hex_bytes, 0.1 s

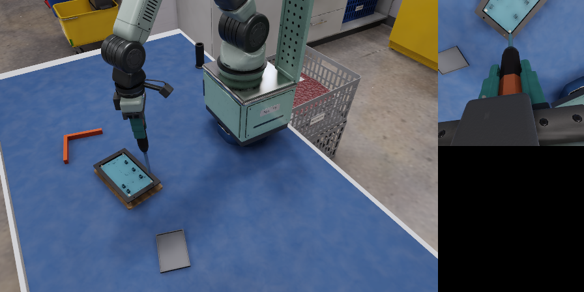R -212 601 697, 0 100 1, -8 -1 100, 27. Camera 1602, 0 69 72, 100 0 0

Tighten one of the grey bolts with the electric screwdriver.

80080180B800800800FFF
